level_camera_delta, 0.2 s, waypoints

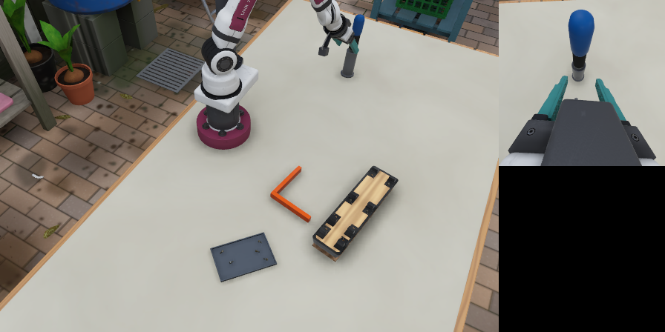R 326 848 1197, 43 78 47, 74 0 -67, 55. Camera 1764, 0 78 63, 100 -1 0

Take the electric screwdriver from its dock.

R520510537498500500500
